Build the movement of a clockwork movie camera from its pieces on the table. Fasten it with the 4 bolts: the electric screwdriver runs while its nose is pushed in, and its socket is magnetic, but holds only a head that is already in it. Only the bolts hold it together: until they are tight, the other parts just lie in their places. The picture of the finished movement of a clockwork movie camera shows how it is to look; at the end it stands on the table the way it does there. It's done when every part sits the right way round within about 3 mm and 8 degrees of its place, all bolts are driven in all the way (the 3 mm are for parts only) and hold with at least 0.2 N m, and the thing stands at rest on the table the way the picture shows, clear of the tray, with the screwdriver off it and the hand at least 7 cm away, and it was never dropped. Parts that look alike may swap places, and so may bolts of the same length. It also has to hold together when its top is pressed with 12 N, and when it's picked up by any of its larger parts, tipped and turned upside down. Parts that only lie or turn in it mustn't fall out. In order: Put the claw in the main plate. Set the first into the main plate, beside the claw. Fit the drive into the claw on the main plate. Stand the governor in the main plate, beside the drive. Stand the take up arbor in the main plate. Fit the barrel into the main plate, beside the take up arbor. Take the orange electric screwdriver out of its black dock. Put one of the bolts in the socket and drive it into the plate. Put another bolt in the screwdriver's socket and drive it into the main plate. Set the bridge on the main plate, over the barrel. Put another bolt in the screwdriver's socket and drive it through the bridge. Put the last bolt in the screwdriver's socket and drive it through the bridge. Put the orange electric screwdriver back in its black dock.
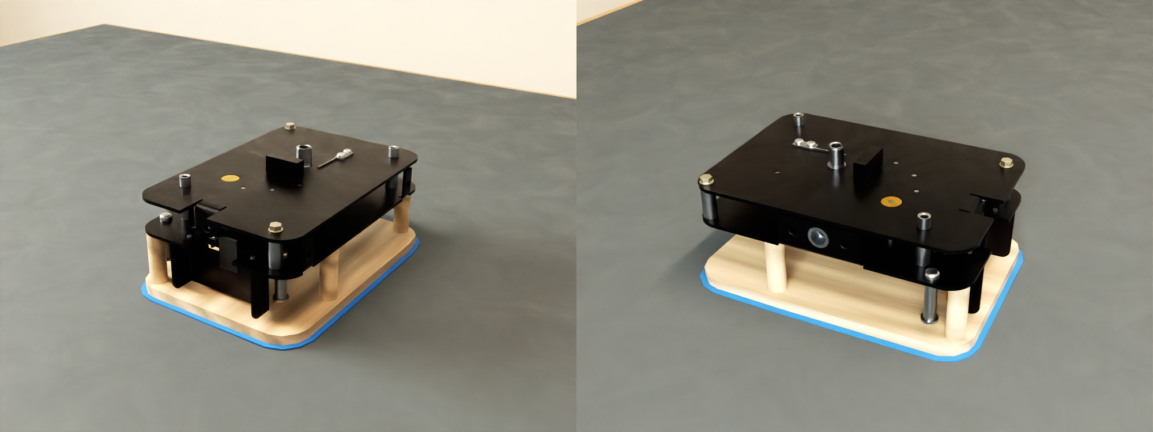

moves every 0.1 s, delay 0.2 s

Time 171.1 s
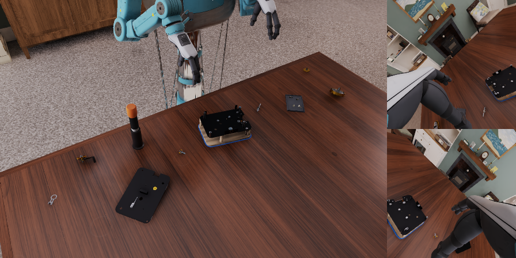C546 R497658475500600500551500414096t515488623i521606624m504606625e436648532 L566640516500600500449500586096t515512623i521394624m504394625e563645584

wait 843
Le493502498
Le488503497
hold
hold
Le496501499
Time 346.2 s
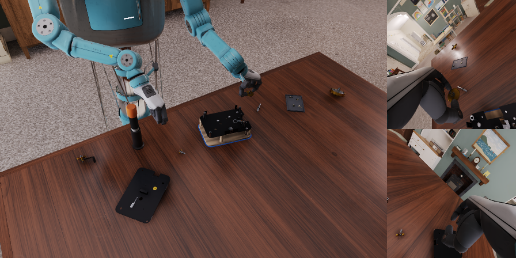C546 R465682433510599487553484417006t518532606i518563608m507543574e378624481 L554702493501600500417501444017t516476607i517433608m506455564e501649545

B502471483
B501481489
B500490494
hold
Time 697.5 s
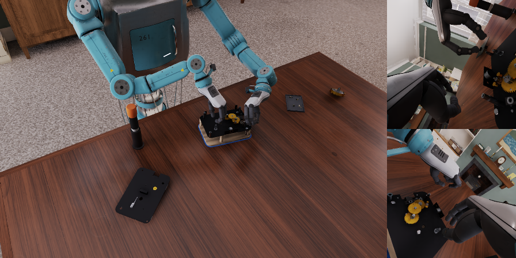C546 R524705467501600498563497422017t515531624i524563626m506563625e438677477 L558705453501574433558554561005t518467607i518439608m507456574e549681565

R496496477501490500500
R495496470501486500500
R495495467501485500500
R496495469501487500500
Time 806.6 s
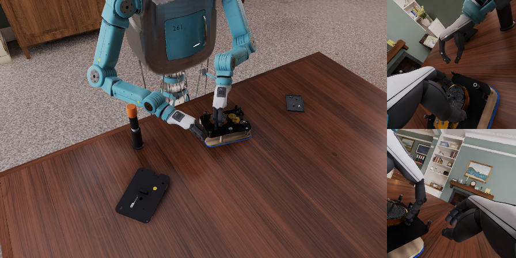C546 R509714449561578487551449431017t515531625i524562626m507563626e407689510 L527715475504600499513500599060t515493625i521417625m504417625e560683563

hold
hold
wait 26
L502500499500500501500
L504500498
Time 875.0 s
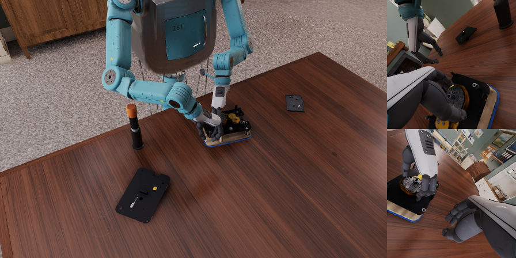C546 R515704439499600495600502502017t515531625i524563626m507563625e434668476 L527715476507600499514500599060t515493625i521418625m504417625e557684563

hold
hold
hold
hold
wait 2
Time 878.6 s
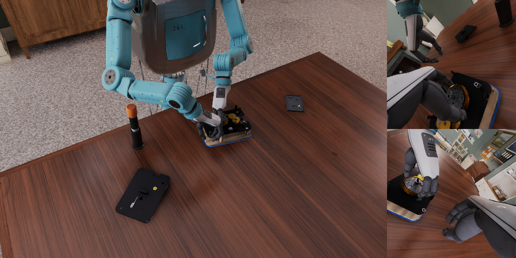C546 R515704439499600495600502502017t515531625i524563626m507563625e434668476 L528715475509600502514497599060t515493625i521418625m504417625e557683562

L501499499502500498500
L500500499
L500500500501500499500
L500500500
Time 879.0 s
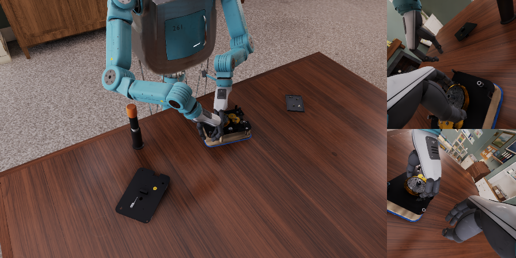C546 R515704439499600495600502502017t515531625i524563626m507563625e434668476 L529715474511599504514494599060t515493625i521418625m504417625e557682560

hold
hold
L499499499
hold
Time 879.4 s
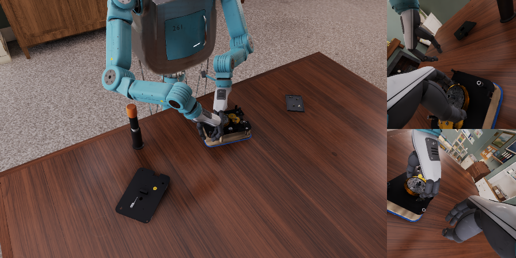C546 R515704439499600495600502502017t515531625i524563626m507563625e434668476 L529715474511599505514494599060t515493625i521418625m504417625e557682560

hold
L500500499
hold
hold
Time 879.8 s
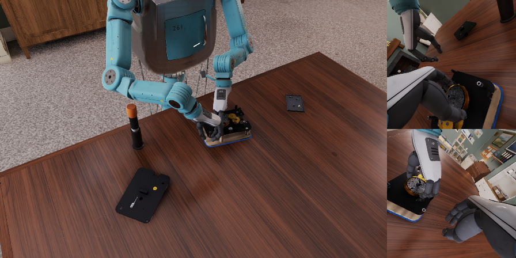C546 R515704439499600495600502502017t515531625i524563626m507563625e434668476 L529715474511599505514494599060t515493625i521418625m504417625e557682559

L500501500
hold
hold
hold
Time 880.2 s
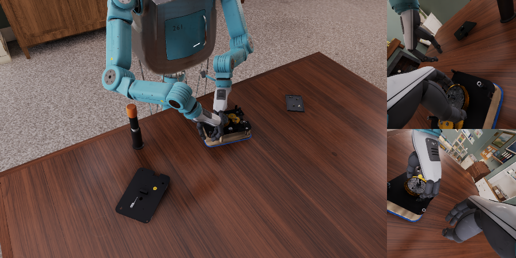C546 R515704439499600495600502502017t515531625i524563626m507563625e434668476 L529715474511599504514494599060t515493625i521418625m504417625e557682560

L500501500500499501500
L500501500499499501500
L500501500499500501500
L500501500499501501500
L500501500499501501500
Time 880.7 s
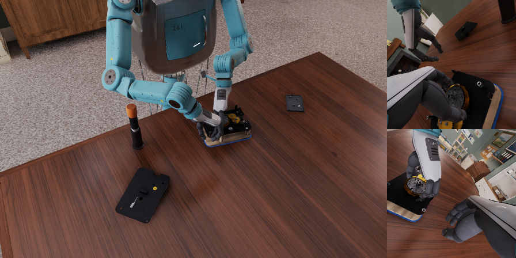C546 R515704439499600495600502502017t515531625i524563626m507563625e434668476 L529715474510599503513495599060t515493625i521418625m504417625e557682560

L500501500499500501500
hold
L500500500
hold
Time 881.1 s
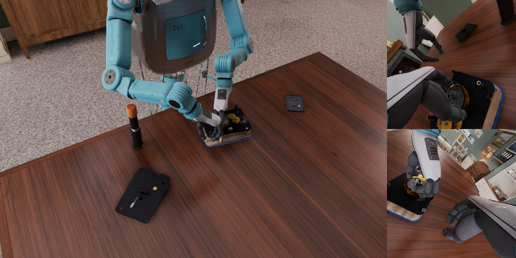C546 R515704439499600495600502502017t515531625i524563626m507563625e434668476 L529715474508600501514498599060t515493625i521418625m504417625e557683562

hold
Le477511505
hold
hold
hold
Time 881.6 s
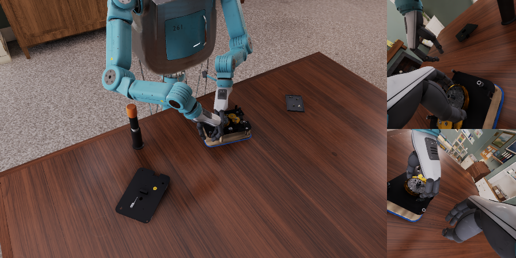C546 R515704439499600495600502502017t515531625i524563626m507563625e434668476 L529715474508600502514497599060t515493625i521418625m504417625e552686563

hold
hold
hold
hold
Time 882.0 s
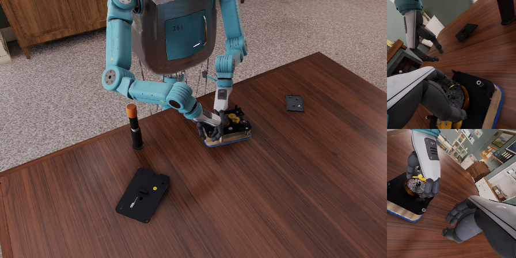C546 R515704439499600495600502502017t515531625i524563626m507563625e434668476 L529715474508600501514497599060t515493625i521418625m504417625e552686563

hold
hold
hold
hold
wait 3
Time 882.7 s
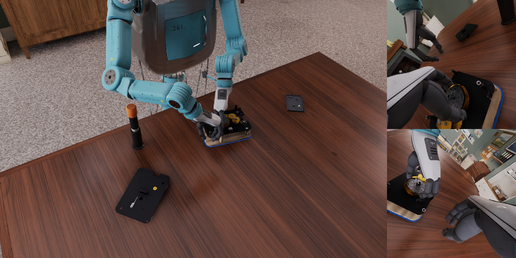C546 R515704439499600495600502502017t515531625i524563626m507563625e434668476 L529715474508600502514497599060t515493625i521418625m504417625e552686563

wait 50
L500500500t501478498i499513499m501507499
Lt500491500i500505500m500503500
Lt500501500i500499500m500499500
Lt500501500i500499500m500499500
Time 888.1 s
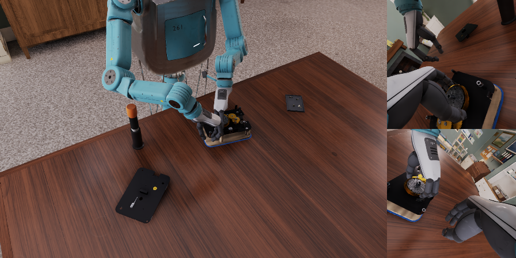C546 R515704439499600495600502502017t515531625i524563626m507563625e434668476 L529716474508600501514497599060t515493625i521418625m504417625e552686563

Lt500501500i500498500m500498500
Lt500501500i500497500m500498500
Lt500504500i500494500m500495500
Lt500504500i500490500m500495500
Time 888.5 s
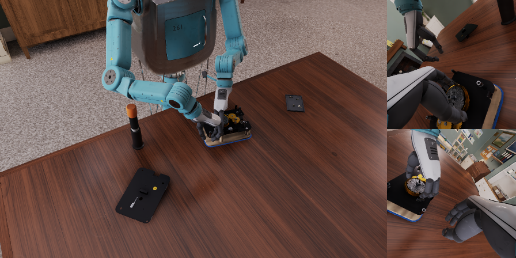C546 R515704439499600495600502502017t515531625i524563626m507563625e434668476 L529715474508600501514497599064t515495625i521417625m504415625e552686563

Lt500503500i500489500
Lt500499500i500488500
Li500488499m501499500
Li500487499
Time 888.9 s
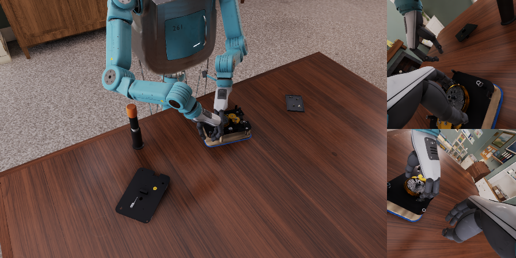C546 R515704439499600495600502502017t515531625i524563626m507563625e434668476 L529715474508600502514497599071t515499625i521415626m503410625e552686563

Li500486498
Li500485498
Li500484498
Li500483497
Li500482497
Li500481497
L500498497i500481497
L500494497i500480497
L500488497i500480496
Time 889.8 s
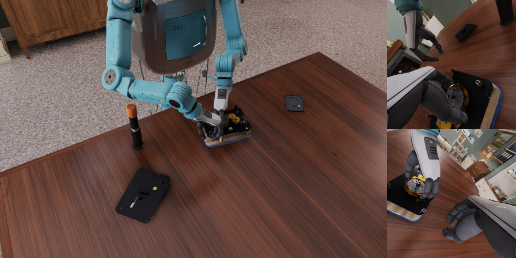C546 R515704439499600495600502502017t515531625i524563626m507563625e434668476 L529715475508600502514497599071t515497625i521413626m504409625e552686563

L500484497i500482496
L500480499i500507501
L500477501i500514503
L500480500i500514503
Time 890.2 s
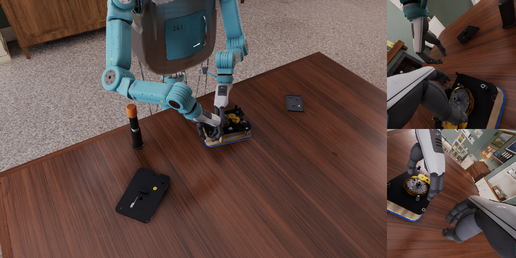C546 R515704439499600495600502502017t515531625i524563626m507563625e434668475 L529708474508600502514497599080t515497625i521395622m504409625e552684561

L500486500
L500492500
L500497500
Li500501500
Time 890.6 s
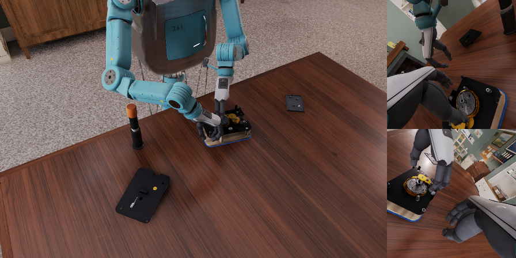C546 R515704439499600495600502502017t515531625i524563626m507563625e434668476 L529702474508600501514497599073t515497625i521408625m504409625e553682558

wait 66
Lt501494499i499505502m500504499
Lt502477492i497518503m500519492
Lt505463475i496532502m501540473
Lt505466460i497537498m501541458
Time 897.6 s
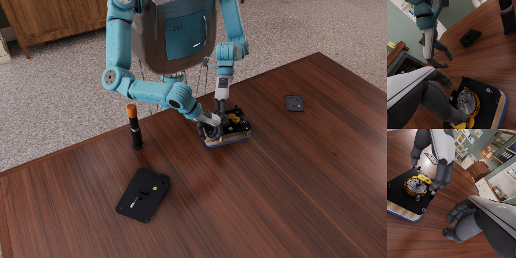C546 R515704439499600495600502502017t515531625i524563626m507563625e434668476 L529702474508600502514497599068t515494624i520411626m504412625e553682558

Li499525497m499526459
Lt501494478i499509498m499512476
Li500503499
Lt500500495m501501495
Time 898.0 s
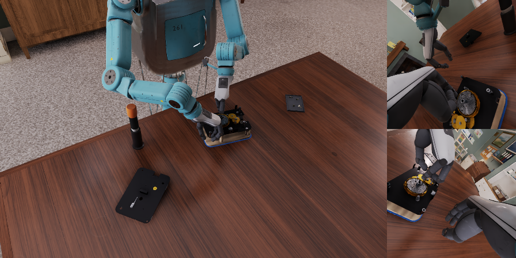C546 R515704439499600495600502502017t515531625i524563626m507563625e434668476 L529702474508600502514497599000t521456587i517449625m505455582e553682558

hold
Li500501500
hold
L498501497500500501500
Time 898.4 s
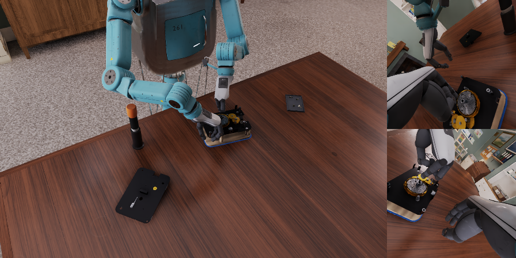C546 R515704439499600495600502502017t515531625i524563626m507563625e434668476 L529702474508600502514497599000t521456580i517452625m506456575e553682558

L494503493499500502500
L490506488499500504500e500495494
L488510483499500505500e503492491
L490513484499500505500e505493493
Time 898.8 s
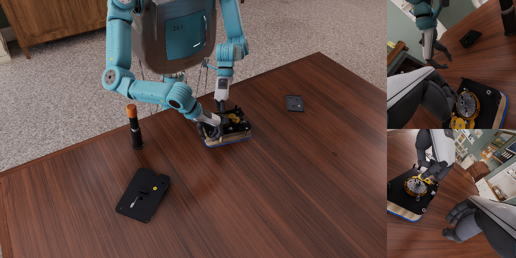C546 R515704439499600495600502502017t515531625i524563626m507563625e434668476 L527703472506600501514498599000t521456580i517453624m506456574e552681557

L493517490499500504500e507495497
L497516496e508497501
L500512499
L501508500e504500501
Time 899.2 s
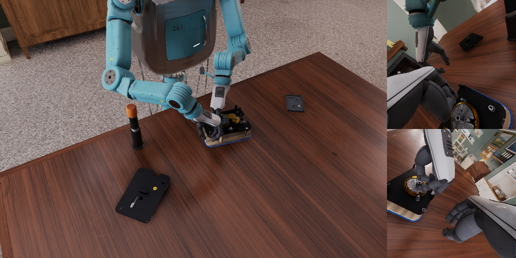C546 R515704439499600495600502502017t515531625i524563626m507563625e434668476 L523709466500600500514500599000t521456580i517453624m506456574e554679555

hold
hold
hold
hold
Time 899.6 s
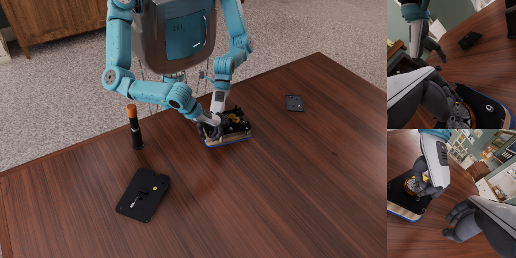C546 R515704439499600495600502502017t515531625i524563626m507563625e434668476 L523712466500600500514500599000t521456580i517453624m506456574e555679555

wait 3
L500501500
hold
L500502500
hold
L500502501
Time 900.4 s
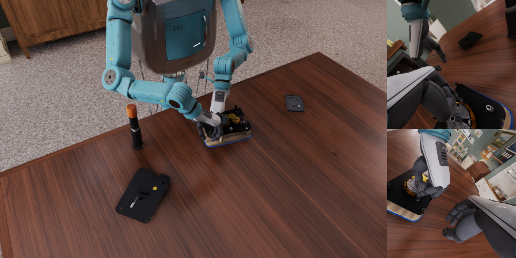C546 R515704439499600495600502502017t515531625i524563626m507563625e434668476 L523712466500600500514500599000t521456580i517453624m506456574e555679555

hold
L501502500
L501502500
L500502501
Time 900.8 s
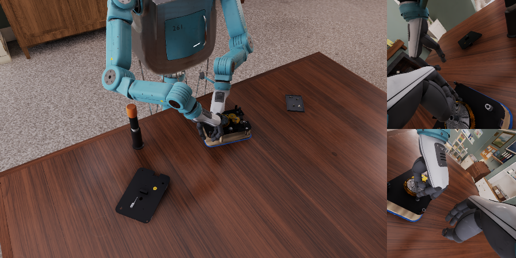C546 R515704439499600495600502502017t515531625i524563626m507563625e434668476 L523713466500600500514500599000t521456580i517453624m506456574e555679555

L500502501
Li500498501
L500500500
Li500497501
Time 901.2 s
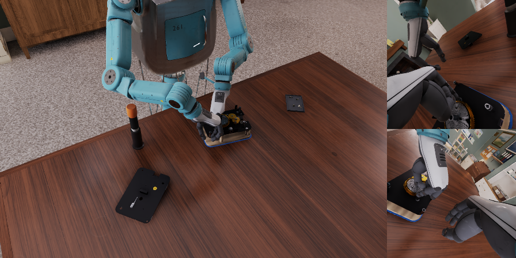C546 R515704439499600495600502502017t515531625i524563626m507563625e434668476 L523713466500600500514500599000t521456580i517454624m506456574e555679556

hold
Li499498501
hold
hold
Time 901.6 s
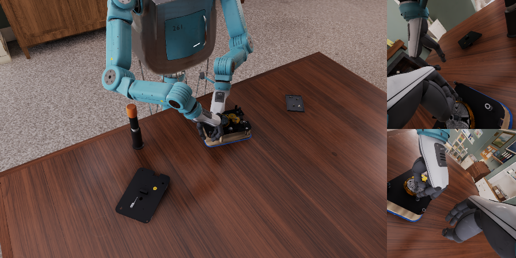C546 R515704439499600495600502502017t515531625i524563626m507563625e434668476 L523713466500600500514500599000t521456580i518452625m506456574e555679556

hold
hold
hold
L500497499
